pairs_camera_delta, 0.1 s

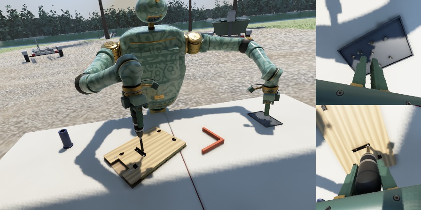R -77 65 660, 8 90 44, 55 32 -77, 35. L 576 41 908, 14 91 40, 52 -41 75, 10. Base. Camera 534, -9 -90 -44

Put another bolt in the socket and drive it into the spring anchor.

R: position x=+0 y=-1 z=+0 rotation rx=-0.2 ry=+0.1 rz=-0.1 grip=-35 | L: position x=+11 y=-2 z=+2 rotation rx=-0.7 ry=+1.5 rz=-0.7 grip=+1 | base forward=+0 left=+0 turn_left=+0.0
